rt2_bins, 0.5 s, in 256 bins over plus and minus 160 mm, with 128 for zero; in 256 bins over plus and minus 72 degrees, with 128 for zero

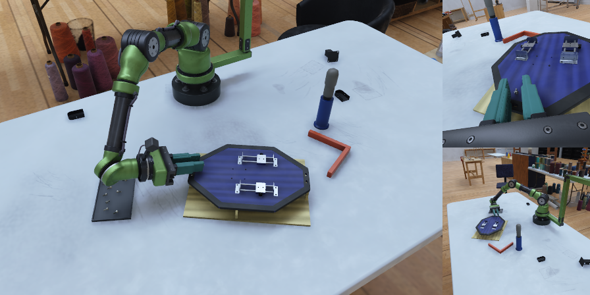R 379 -188 71, 15 96 -23, 99 -15 0, 20. Camera 1015 -469 768, -64 36 -68, 49 87 -1

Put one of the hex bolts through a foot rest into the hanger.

0 127 130 126 129 128 129 201
